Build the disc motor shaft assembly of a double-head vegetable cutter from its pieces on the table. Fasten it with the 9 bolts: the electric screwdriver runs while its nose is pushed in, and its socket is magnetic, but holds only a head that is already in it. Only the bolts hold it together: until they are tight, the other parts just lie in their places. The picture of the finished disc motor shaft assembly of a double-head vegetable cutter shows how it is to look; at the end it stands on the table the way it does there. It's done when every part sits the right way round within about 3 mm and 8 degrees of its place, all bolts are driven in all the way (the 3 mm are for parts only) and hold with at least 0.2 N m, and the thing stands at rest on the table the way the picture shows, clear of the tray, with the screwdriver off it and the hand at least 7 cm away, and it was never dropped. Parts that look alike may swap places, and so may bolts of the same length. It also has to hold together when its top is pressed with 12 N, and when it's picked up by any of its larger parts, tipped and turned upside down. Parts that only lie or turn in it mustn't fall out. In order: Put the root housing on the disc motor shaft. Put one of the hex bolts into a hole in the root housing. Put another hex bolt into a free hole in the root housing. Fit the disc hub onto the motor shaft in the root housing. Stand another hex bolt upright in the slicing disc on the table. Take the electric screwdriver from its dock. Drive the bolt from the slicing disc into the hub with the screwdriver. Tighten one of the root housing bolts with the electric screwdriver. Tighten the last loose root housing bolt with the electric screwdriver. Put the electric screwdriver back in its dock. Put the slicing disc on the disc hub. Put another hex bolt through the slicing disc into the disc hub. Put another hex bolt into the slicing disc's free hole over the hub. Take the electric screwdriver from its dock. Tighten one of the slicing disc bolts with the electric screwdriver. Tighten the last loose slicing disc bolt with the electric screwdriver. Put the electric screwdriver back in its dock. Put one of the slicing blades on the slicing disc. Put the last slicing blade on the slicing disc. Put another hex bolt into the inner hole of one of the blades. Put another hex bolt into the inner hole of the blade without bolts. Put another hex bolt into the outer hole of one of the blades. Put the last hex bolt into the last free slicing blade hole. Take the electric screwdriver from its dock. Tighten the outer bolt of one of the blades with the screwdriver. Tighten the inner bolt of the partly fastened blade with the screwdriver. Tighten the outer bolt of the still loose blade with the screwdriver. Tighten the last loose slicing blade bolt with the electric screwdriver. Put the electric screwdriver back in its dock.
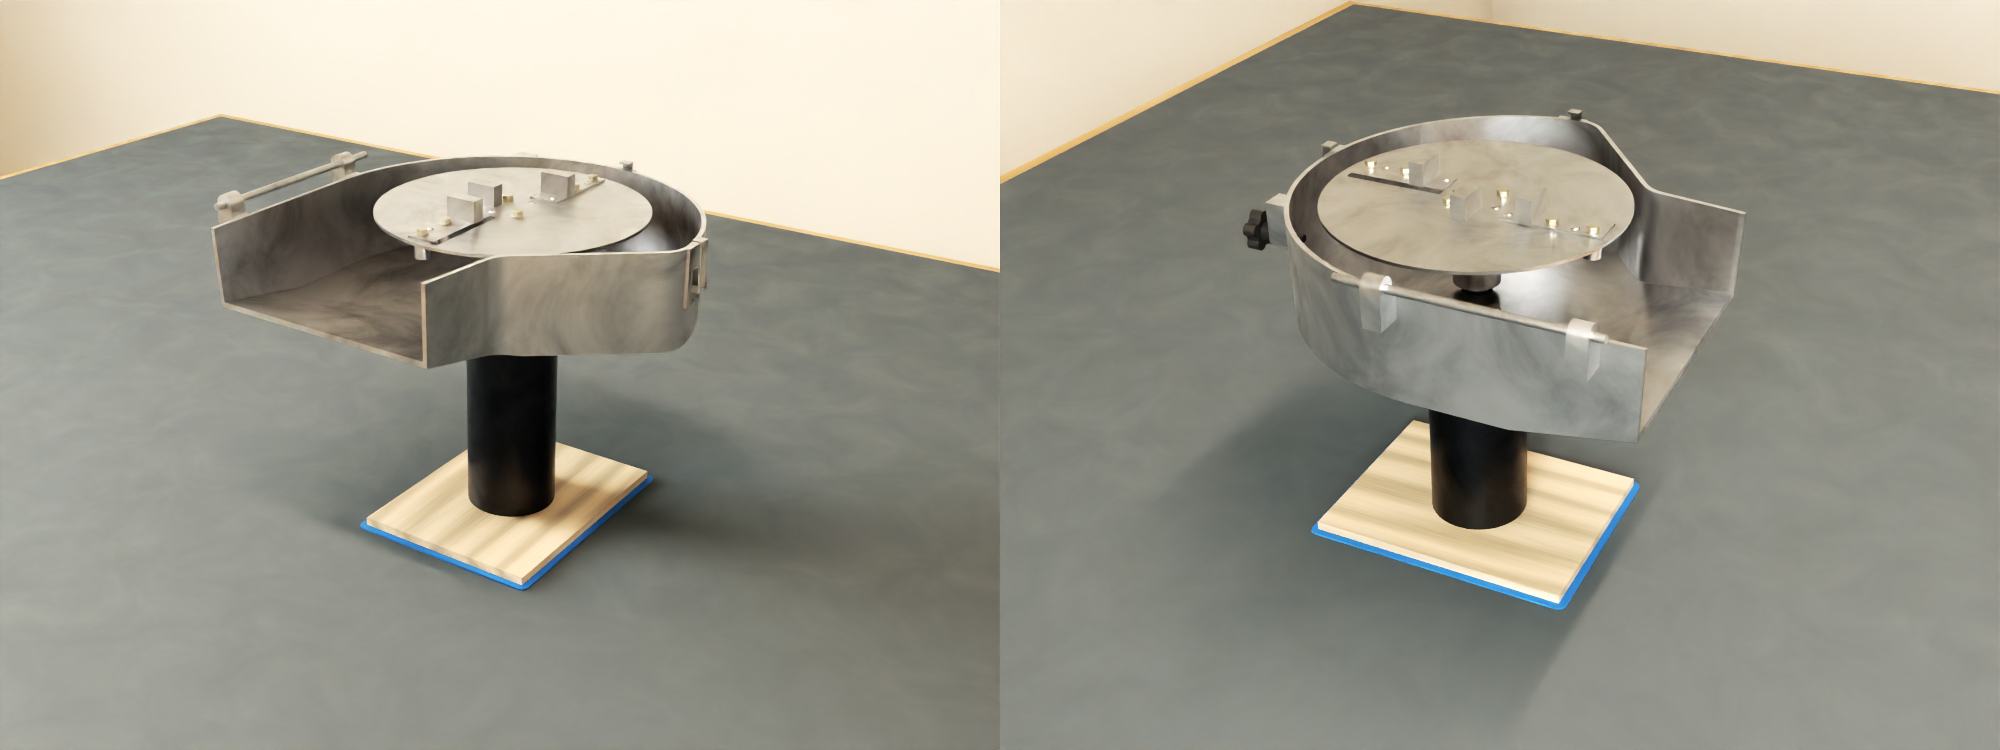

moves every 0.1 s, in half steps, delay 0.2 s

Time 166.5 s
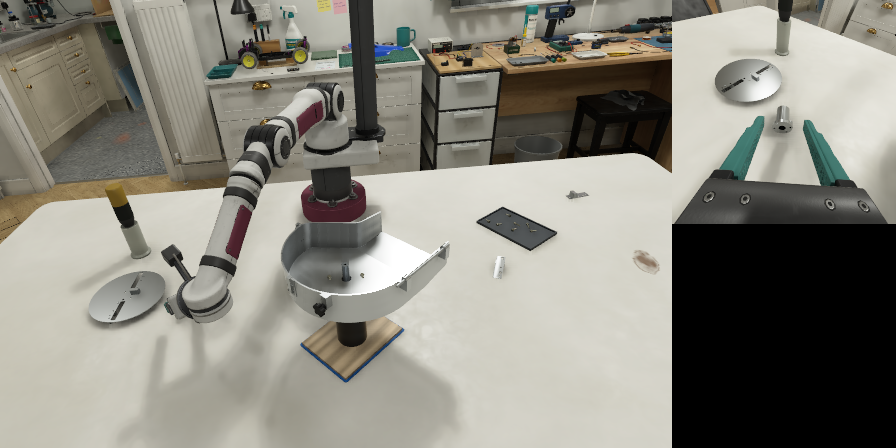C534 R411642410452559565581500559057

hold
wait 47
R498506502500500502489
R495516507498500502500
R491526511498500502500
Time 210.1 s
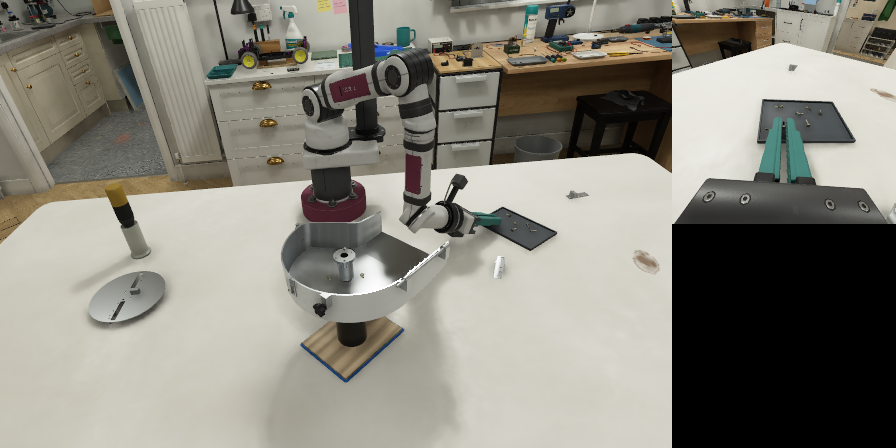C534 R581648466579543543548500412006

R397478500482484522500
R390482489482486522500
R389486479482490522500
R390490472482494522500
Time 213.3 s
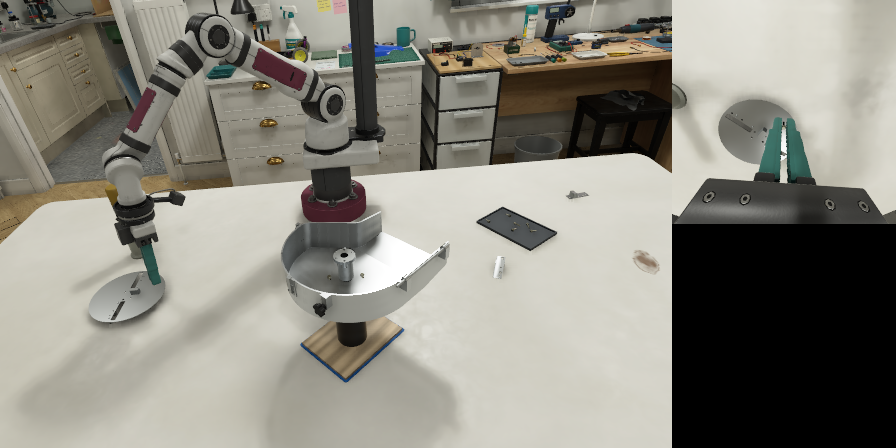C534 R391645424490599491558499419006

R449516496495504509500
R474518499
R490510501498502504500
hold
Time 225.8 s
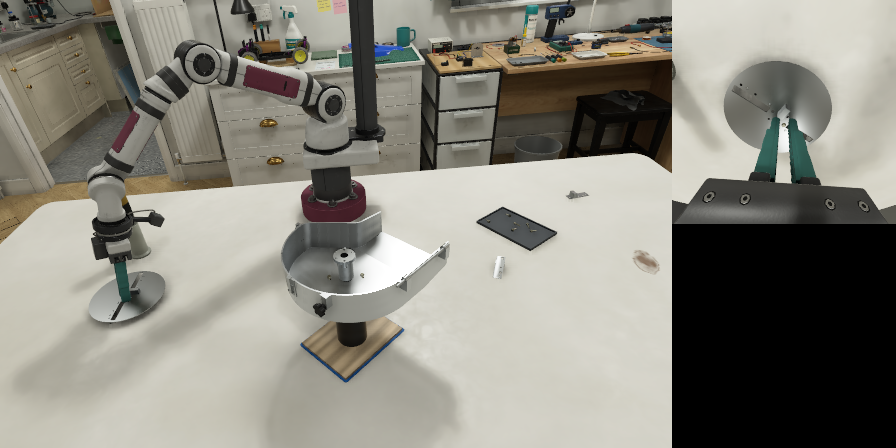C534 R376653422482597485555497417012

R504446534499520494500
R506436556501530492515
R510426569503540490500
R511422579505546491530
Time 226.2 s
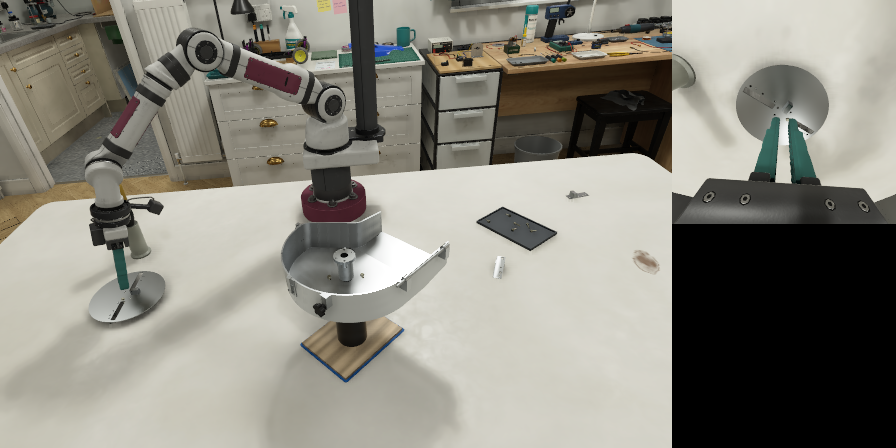C534 R377645425482597486549496413012

R516424585507548491500
R516426589509550491521
R508428590511550495500
R496430583510546501504
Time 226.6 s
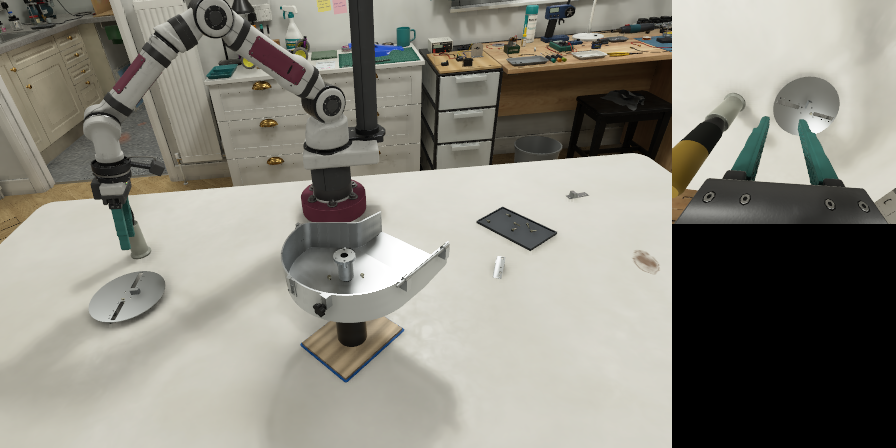C534 R380628441484598492518495402042

R480434569507536505500
R468444552505526509500
R466462536503516512500
R472480519501508510500
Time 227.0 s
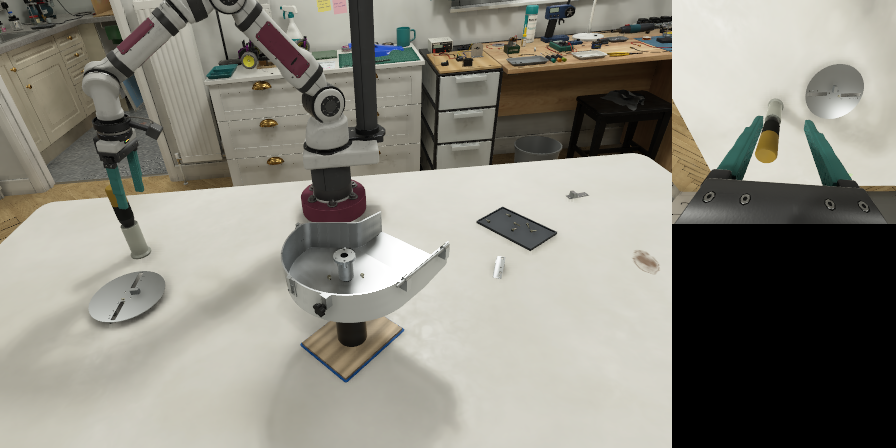C534 R379613458483599502485500401060

R487492508
R496498502
hold
hold
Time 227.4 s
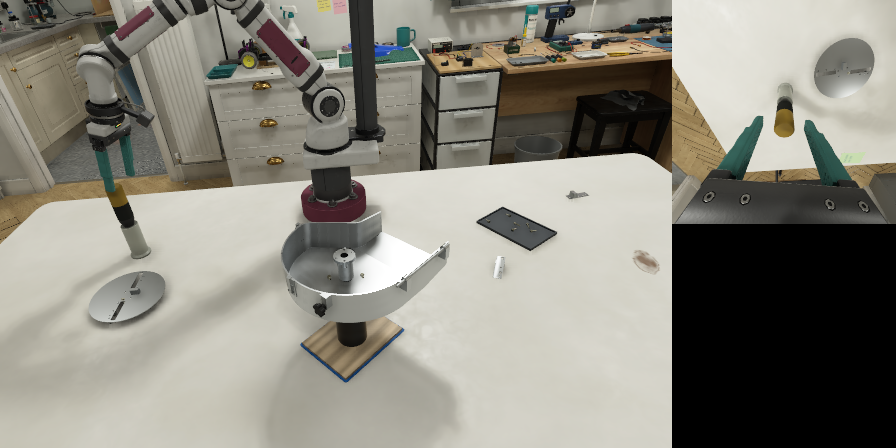C534 R373607463477597504477499403060

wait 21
R492510499
R480524498
R476544501498500502500
R480564504
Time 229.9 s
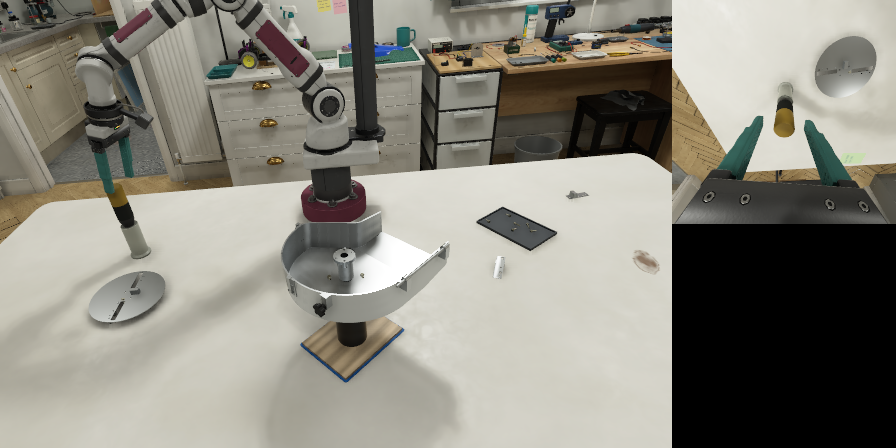C534 R372609463477597505478500403060

R484572504
R486572504500500500488
R488560501
R490542501
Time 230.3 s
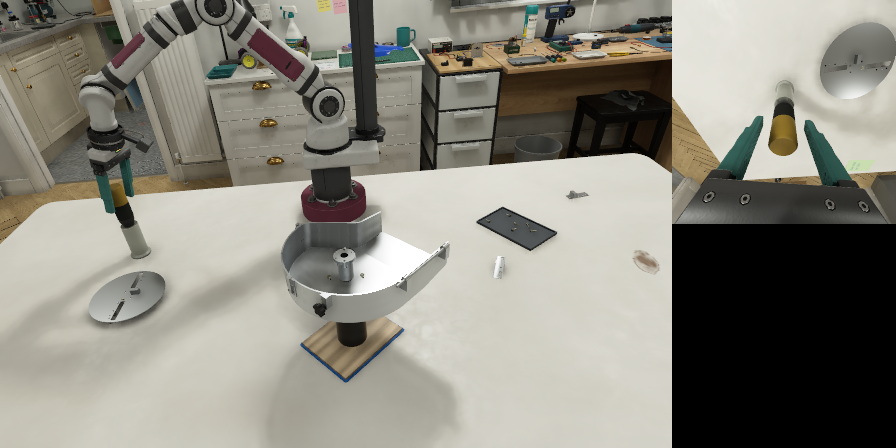C534 R368623463477597504477499403060

R494522501
hold
R500502500
R500500500500500500460
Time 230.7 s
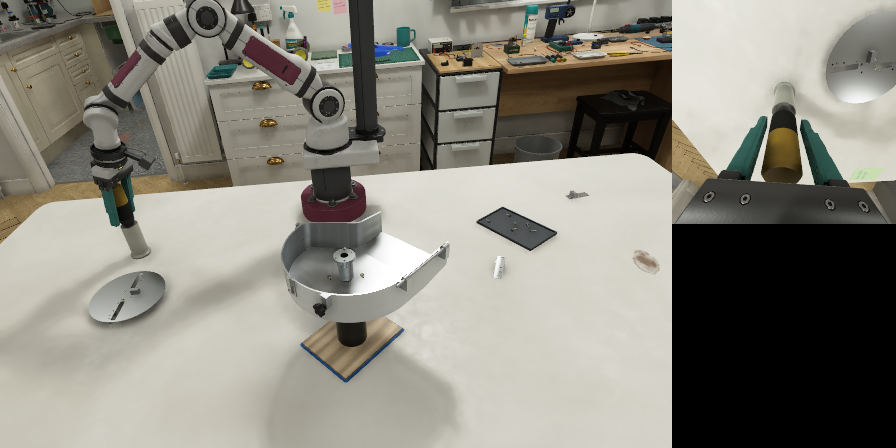C534 R366630464477597504477499403048

R500500500500500500460
R500500498500500502490
R500500498500500500490
R500500498500500500490
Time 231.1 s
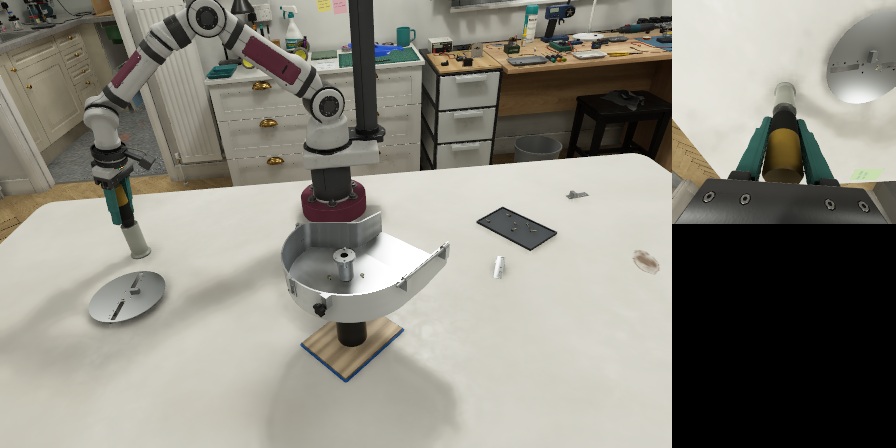C534 R366631464477597504477499403036

hold
hold
R500500498498500500500
hold
hold
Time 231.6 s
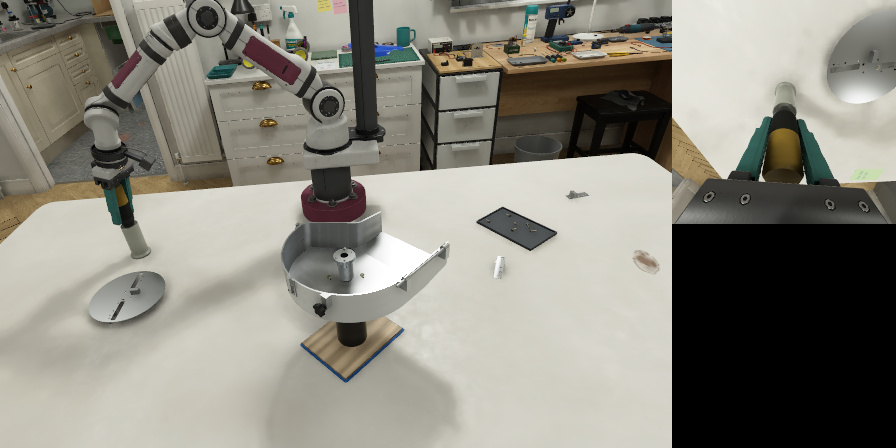C534 R366631464477597505477500403036

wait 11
R500496498
R500480498
R502456498
R502430498
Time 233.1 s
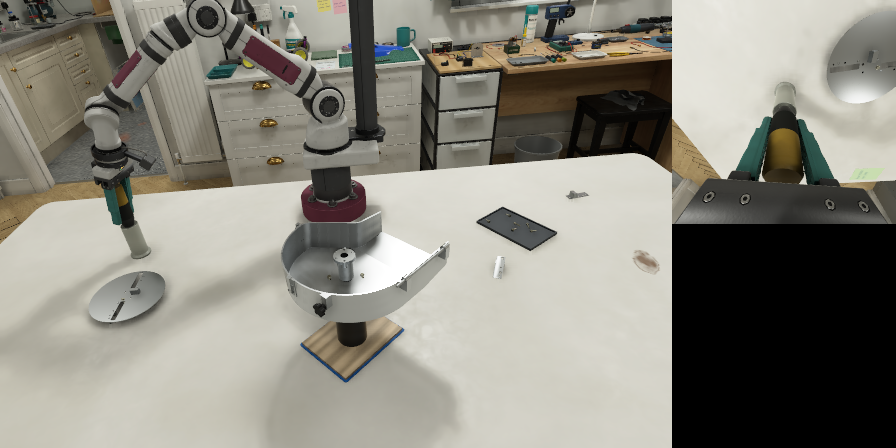C534 R366630464477597504477499403036

R502414498
R500402496500502500500
R501404488500508498500
R509448453500526496500
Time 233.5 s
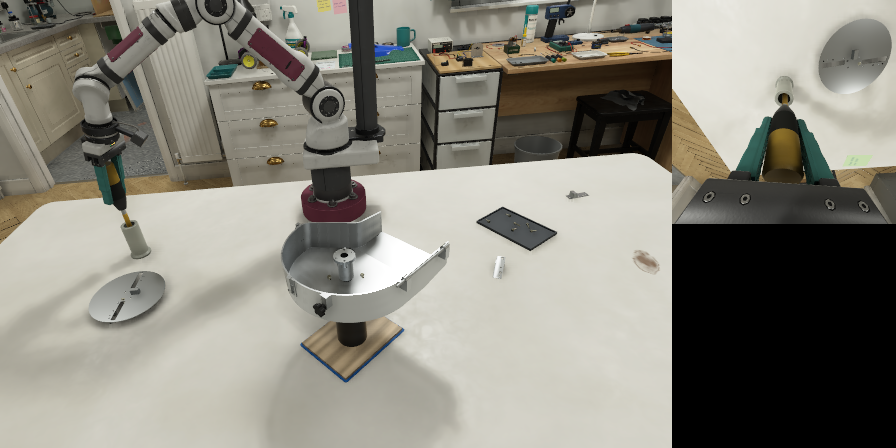C534 R366617464476597504477499403036

R514498416500544496500
R517528401500552496500
R519538399500554498500
R519542399500556502500
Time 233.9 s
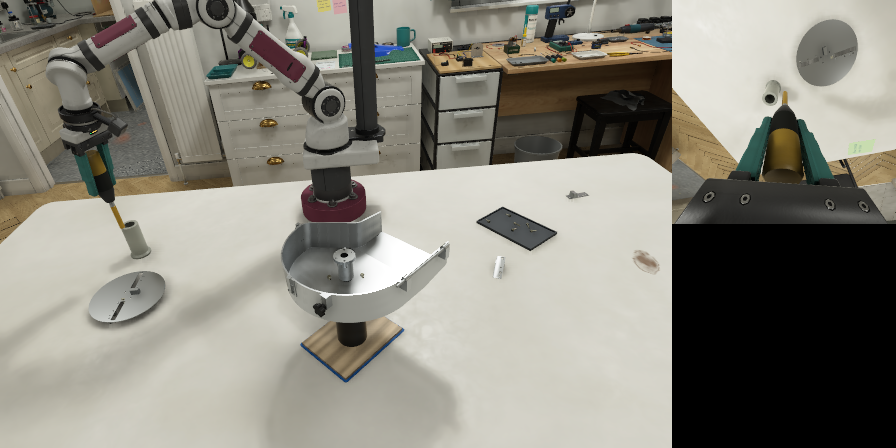C534 R368606453480598508459499409036

R517542401500556504500
R516542414500550504500
R514540430500540504500
R507538457498524504500
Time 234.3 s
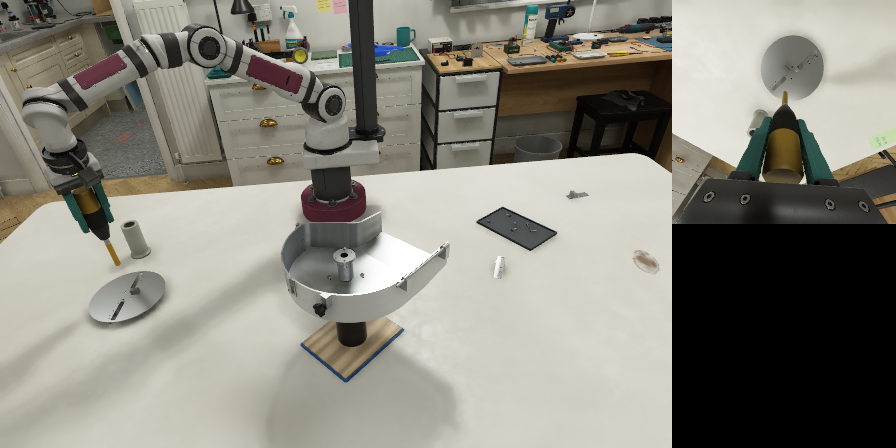C534 R372616428486597518422500437036

R502536484498510502500
R502522496
hold
hold
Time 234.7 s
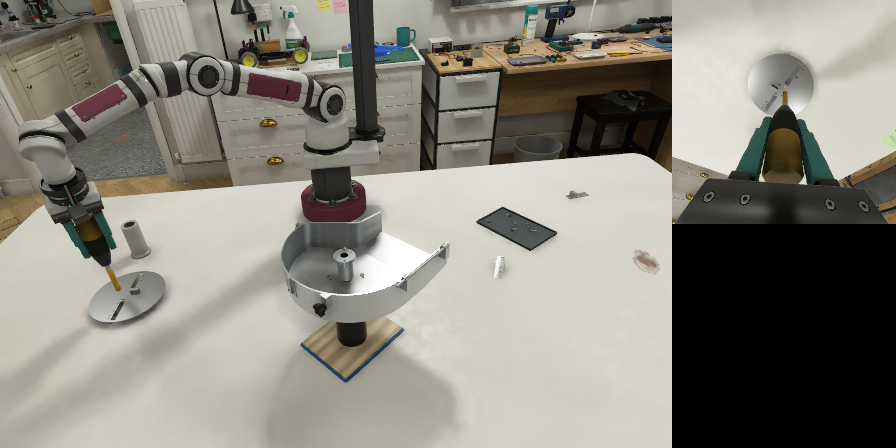C534 R373624421487597520413499450036

hold
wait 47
R500500498
R503506494
R505512491
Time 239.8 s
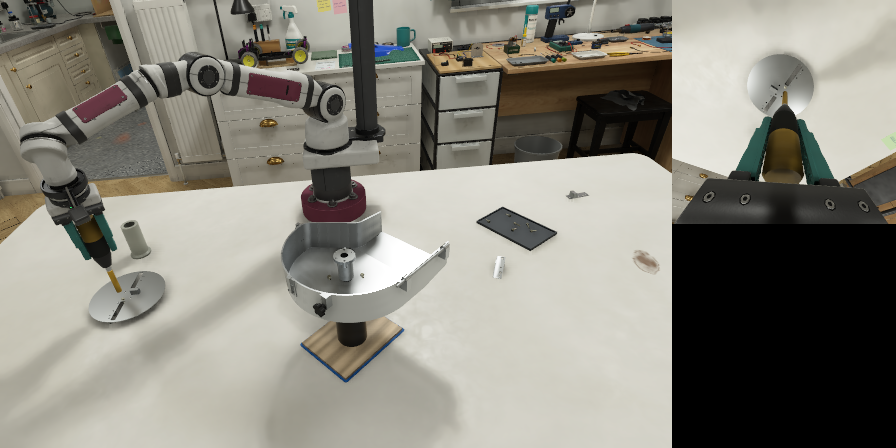C534 R373624421487597520414499450036

R503512494
R500510498
R500508500
R500506502
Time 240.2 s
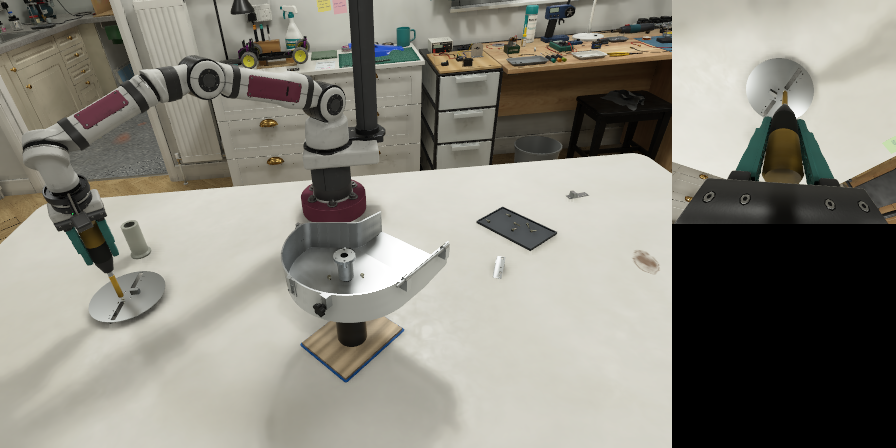C534 R374627419487597520414499450036

R500504500
R500502498
R500504500
R500508500
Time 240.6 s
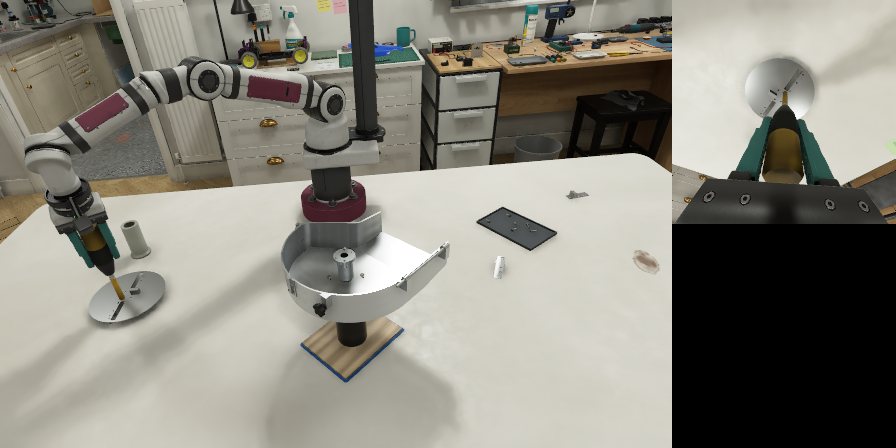C534 R373628419487597520414499450036

R500510500
R500510500
R500510500
R500512500
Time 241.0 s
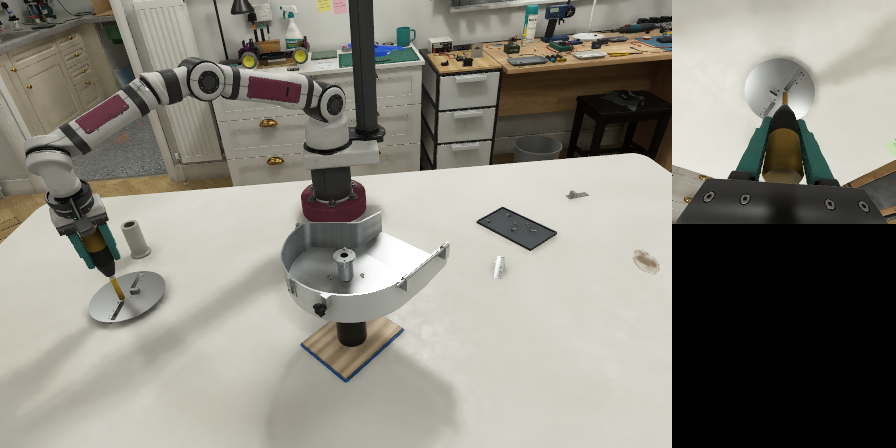C534 R374629419487597520414499450036

R500512500
R500510500
hold
hold
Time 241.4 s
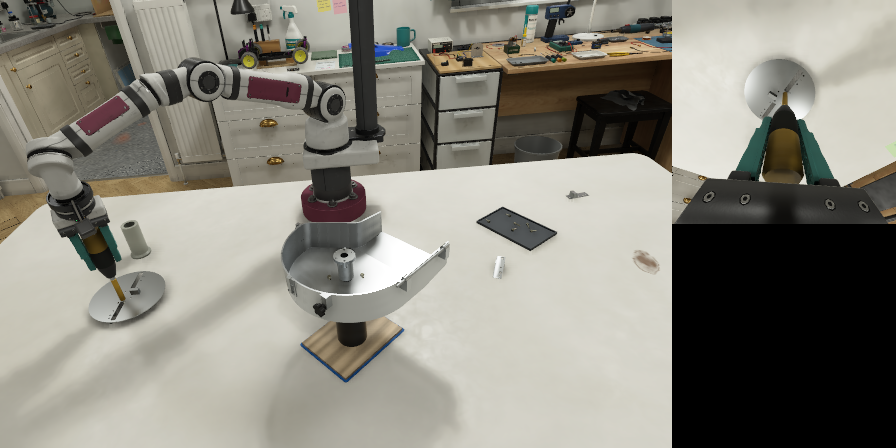C534 R374630419487597520414499450036

hold
hold
hold
hold
